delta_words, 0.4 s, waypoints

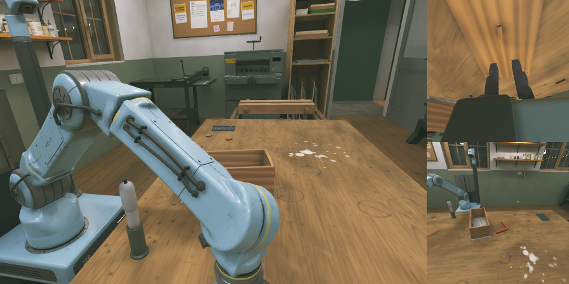R 22 390 253, 0 100 0, -71 0 -70, 22. Base. Camera 479, -2 35 94, 100 5 0

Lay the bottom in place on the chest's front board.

R right 2 down 28 near 11 cw 1 B500500500
